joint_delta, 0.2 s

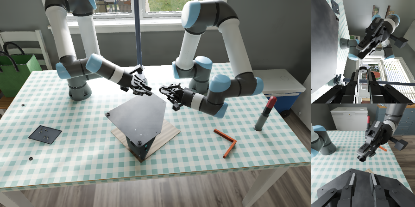R joints 17 -2 124 145 39 -62, 410 26 1040, 0 81 -58, 100 0 0, 30. L joints -3 20 99 29 38 -90, 415 114 1037, -57 -82 0, 1 0 100, 17. Camera 1165 -8 1638, -74 7 -67, 9 100 1

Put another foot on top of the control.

R522516488527509531500 L500500500500500500493
